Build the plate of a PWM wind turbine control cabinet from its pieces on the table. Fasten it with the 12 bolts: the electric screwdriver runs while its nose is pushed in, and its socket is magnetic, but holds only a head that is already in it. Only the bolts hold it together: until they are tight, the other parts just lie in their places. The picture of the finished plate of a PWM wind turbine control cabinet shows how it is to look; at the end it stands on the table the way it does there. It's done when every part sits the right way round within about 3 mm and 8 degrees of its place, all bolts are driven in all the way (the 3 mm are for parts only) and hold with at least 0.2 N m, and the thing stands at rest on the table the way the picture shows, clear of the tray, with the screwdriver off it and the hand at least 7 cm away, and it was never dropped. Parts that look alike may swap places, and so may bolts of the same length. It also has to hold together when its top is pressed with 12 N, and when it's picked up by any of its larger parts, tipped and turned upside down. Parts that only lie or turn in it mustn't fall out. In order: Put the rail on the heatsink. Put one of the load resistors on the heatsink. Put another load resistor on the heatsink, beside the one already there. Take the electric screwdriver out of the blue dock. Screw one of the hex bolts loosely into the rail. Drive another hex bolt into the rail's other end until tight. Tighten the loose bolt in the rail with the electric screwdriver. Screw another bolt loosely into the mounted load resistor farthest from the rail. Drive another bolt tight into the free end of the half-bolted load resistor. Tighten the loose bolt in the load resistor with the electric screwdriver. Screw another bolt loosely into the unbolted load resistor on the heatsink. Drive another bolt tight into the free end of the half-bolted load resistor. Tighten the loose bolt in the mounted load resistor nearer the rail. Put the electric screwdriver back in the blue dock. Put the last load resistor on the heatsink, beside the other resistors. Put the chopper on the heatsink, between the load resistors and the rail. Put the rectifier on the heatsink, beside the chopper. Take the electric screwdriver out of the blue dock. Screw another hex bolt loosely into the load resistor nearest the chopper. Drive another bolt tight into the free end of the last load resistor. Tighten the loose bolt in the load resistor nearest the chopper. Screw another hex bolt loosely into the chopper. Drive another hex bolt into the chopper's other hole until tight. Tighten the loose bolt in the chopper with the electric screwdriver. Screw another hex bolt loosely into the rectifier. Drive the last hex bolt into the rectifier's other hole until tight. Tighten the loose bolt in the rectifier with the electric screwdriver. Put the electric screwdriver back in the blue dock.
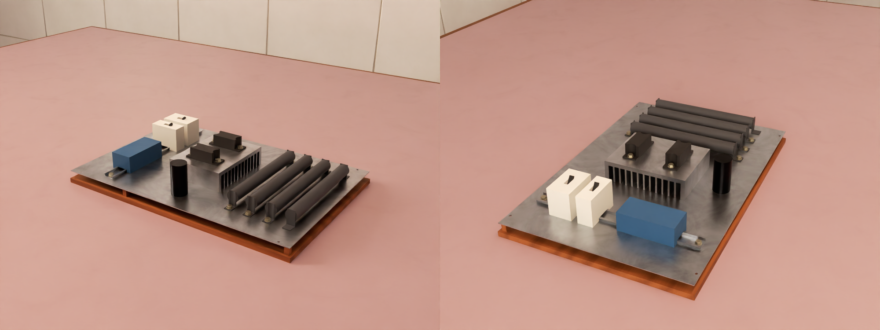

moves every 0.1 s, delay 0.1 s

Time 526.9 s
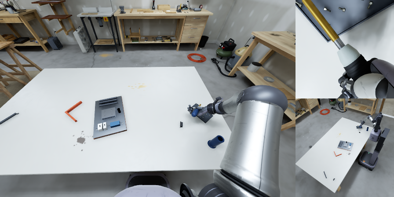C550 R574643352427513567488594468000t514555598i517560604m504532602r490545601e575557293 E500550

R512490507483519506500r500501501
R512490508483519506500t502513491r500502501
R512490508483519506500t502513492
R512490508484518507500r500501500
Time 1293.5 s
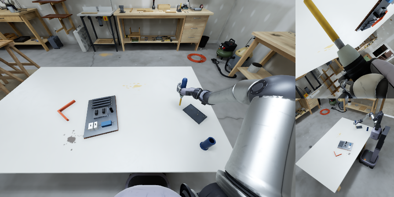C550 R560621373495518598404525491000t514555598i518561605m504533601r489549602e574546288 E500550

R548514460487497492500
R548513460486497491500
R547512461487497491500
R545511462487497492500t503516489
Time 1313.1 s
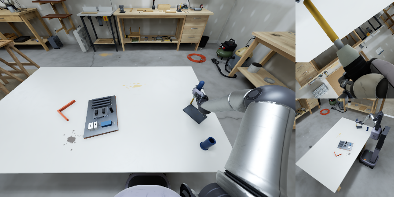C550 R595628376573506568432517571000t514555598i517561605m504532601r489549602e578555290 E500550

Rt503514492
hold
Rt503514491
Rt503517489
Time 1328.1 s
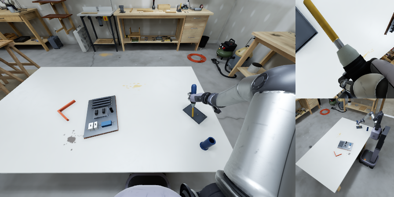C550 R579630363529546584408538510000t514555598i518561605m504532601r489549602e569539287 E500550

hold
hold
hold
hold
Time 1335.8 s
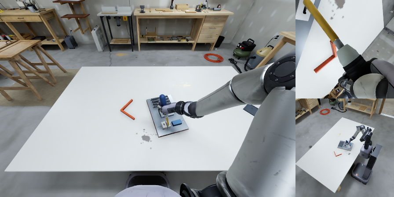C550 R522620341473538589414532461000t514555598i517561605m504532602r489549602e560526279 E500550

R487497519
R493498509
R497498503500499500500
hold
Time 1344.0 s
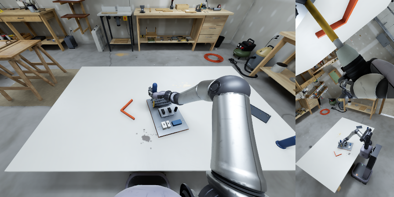C550 R510626373463508592409518462000t514555599i518560605m504532602r489549602e557555300 E500550

R500501499
hold
R499500498
hold
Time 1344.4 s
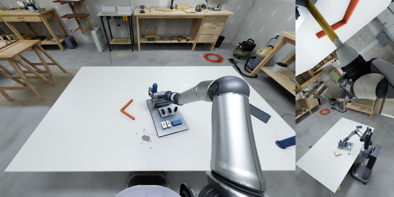C550 R510626373463508592409518462000t514555599i518560605m504532602r489549602e557555300 E500550

hold
R499499499500500500500
hold
hold
hold
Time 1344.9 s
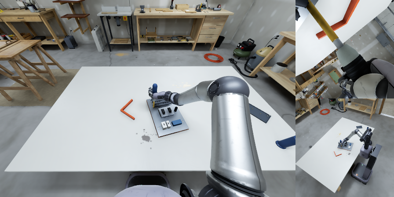C550 R510627373463508592409518462000t514555599i518560605m504532602r489549602e557556300 E500550

hold
Rt501514491
hold
hold
Rt501513492
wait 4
R499499499
hold
R499500499
hold
R500499499
hold
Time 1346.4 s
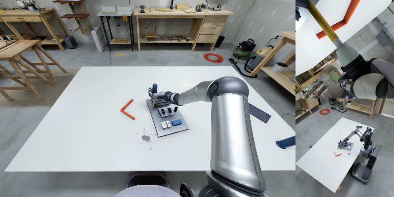C550 R510627373463508592409518462000t514555598i518560605m504532602r489549602e557556300 E500550

hold
hold
hold
hold
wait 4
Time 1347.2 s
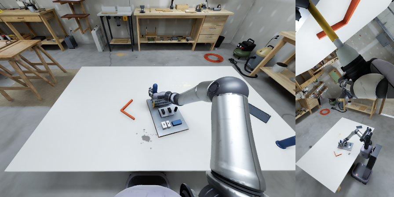C550 R510627373463508593409518462000t514555598i518560605m504532602r489549602e557556300 E500550

hold
hold
hold
hold
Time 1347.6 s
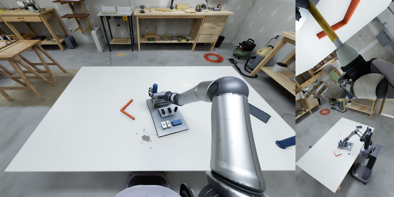C550 R510627373463508593409518462000t514555598i518560605m504532602r489549602e557556300 E500550

hold
hold
hold
hold
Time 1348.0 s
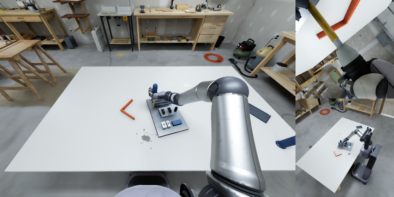C550 R510627373463508593409518462000t514555598i518560605m504532602r489549602e557556300 E500550

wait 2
R499499498
hold
R499500498
R499500499
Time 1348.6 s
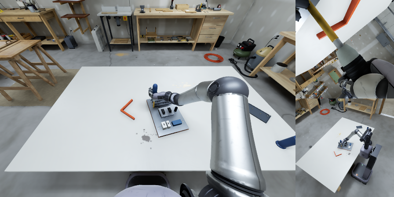C550 R510627373463508593409518462000t514555598i518560605m504532602r489549602e557556300 E500550

R499500499
hold
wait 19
R499498499
R499497499e504501499
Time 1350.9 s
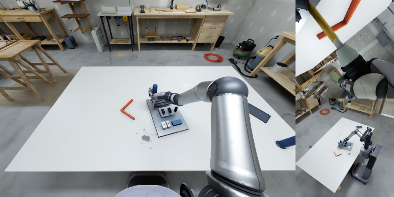C550 R510627373463508592409518462000t514555598i518560605m504532602r489549602e557556300 E500550

hold
hold
R499497498
hold
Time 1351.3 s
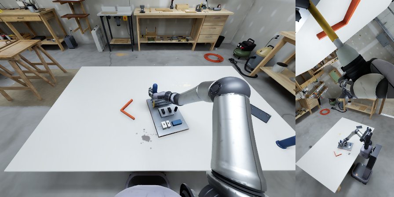C550 R510627373463508593409518462000t514555598i518560605m504532602r489549602e558556300 E500550

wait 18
R499499499
hold
R499500499
R499501499
hold
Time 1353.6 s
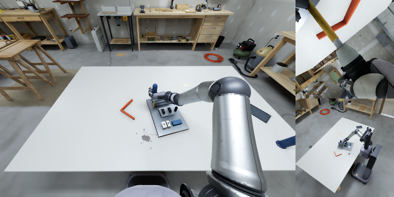C550 R510627373463508593409518462000t514555598i518560605m504532602r489549602e558556300 E500550

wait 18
Rt502514492
R499500500
R499501500t502515491
R499502500t502517489m500497498
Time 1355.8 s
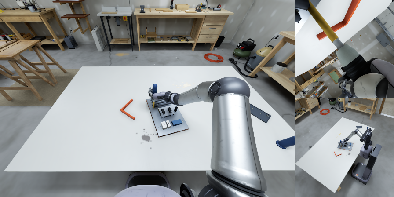C550 R510627373463508592409518462000t514553600i518560605m504532602r489549602e558556300 E500550

R499503500
R499504500
R499504500t502514491i500493499m500496498
hold
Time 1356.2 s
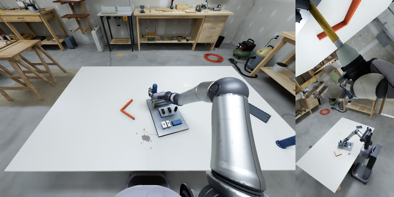C550 R510627374463508592409518462000t514555598i518561605m504532602r489549602e558557301 E500550

R500504499
Rt501513492
hold
hold
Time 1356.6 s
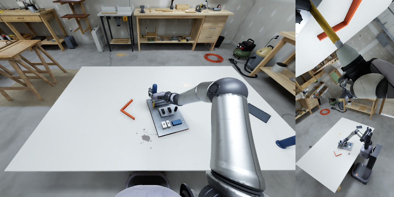C550 R510628374463508592409518462000t514555598i518561605m504532602r489549602e558557301 E500550

hold
Rt502514491
hold
hold
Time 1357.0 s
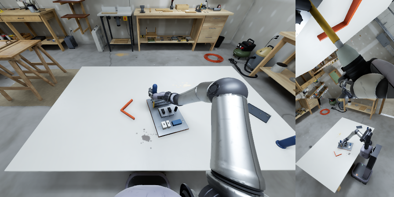C550 R510628374463509592409517462000t514555599i518560605m504532602r489549602e558557301 E500550

hold
Rt501513492
hold
hold
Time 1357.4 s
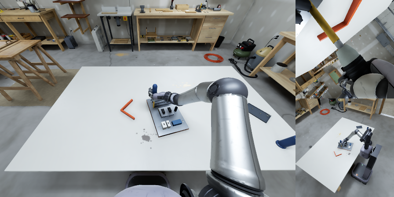C550 R510628374463509592409517462000t514555598i518561605m504532602r489549602e558557301 E500550

hold
hold
hold
hold
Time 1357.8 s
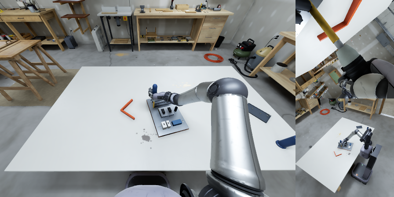C550 R510628374463509592409517462000t514555599i518560605m504532602r489549602e558557301 E500550

hold
hold
hold
hold
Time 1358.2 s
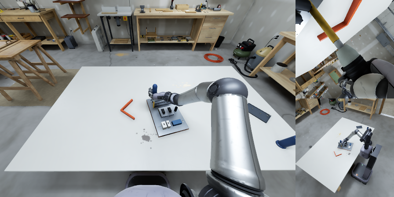C550 R510628374463509592409517462000t514555599i518560605m504532602r489549602e558557301 E500550

hold
hold
R499504499t502514491
hold
R499505500
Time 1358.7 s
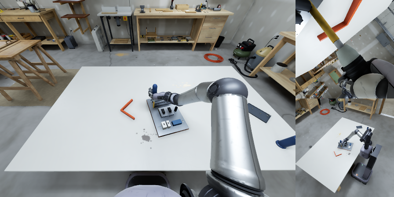C550 R510628374463509592409517462000t514555599i518560605m504532602r489549602e558557301 E500550

Rt501513492
R500505500
R500505500
R500506500
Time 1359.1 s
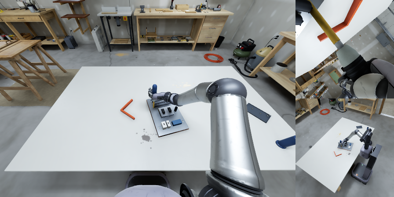C550 R510629374463509592409517462000t514555598i518560605m504532602r489549602e558558301 E500550

hold
R500505500
R501505500t502514491
hold
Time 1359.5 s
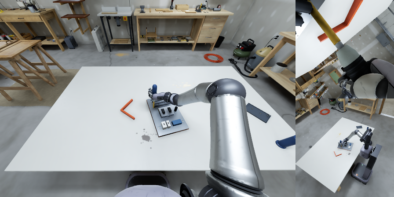C550 R510629374463509592409517462000t514555599i518560605m504532602r489549602e558558301 E500550

hold
Rt501513492
hold
hold
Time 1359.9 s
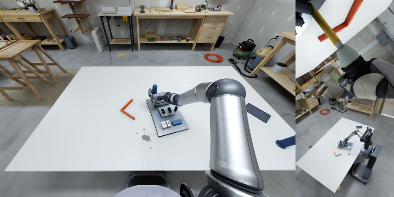C550 R510629374463509592409517462000t514555598i518560605m504532602r489549602e558558301 E500550

hold
R500504500
hold
R500504500
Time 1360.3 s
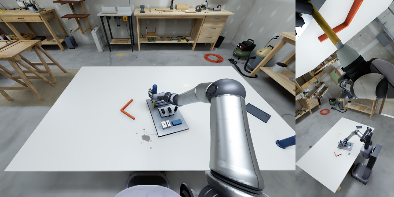C550 R510629374463509592409517462000t514555599i518560605m504532602r489549602e558558301 E500550

hold
Rt502514491
hold
hold
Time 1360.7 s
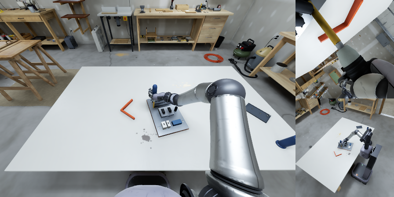C550 R510629374463509592409517462000t514555598i518560605m504532602r489549602e558559301 E500550

Rt501513492
hold
hold
hold
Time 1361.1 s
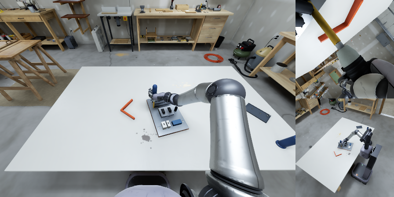C550 R510629374463509592409517462000t514555598i518560605m504532602r489549602e558559301 E500550

hold
hold
hold
hold
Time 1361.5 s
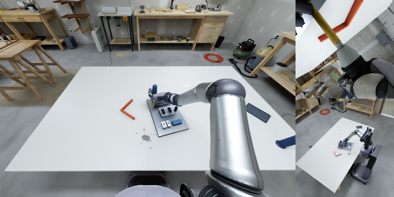C550 R510629374463509592409517462000t514555599i518560605m504532602r489549602e558559301 E500550

hold
hold
R500503500
R500501500
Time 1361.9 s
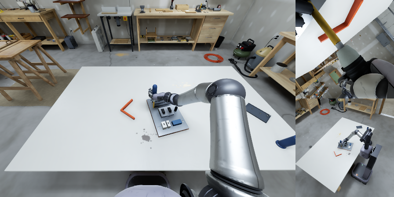C550 R510629374463509592409517462000t514555599i518560605m504532602r489549602e558559301 E500550

R500498499
R500495498
R500493497
R500491497
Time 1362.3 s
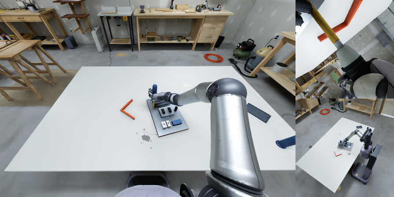C550 R510629374463509592409517462000t514555599i518560605m504532602r489549602e558558301 E500550

R499486498
R498479499
R497473498
R497470498
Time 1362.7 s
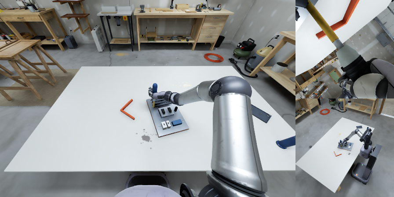C550 R510625373463508593409518462000t514555599i518560605m504532602r489549602e558555299 E500550

R497473499
R498479498
R499487497
R500493495
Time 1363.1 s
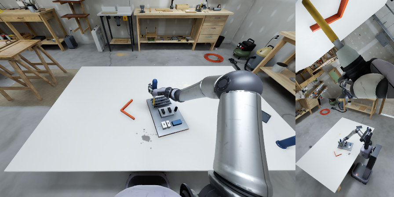C550 R509617373463508593409518462000t514555599i518560605m504532602r489549602e558549297 E500550

R503497487498502499500
R506499478497504498500
R510498464496507496500t501514491
R514498453494508494500
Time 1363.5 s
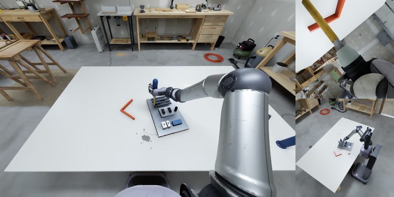C550 R511616370465509593409518463000t514555599i518560605m504532602r489549602e559546295 E500550

R518498446493510493500
R522500445492511493500t501513492m501496497e516470471
R530501453492511493500
R539502465492511493500
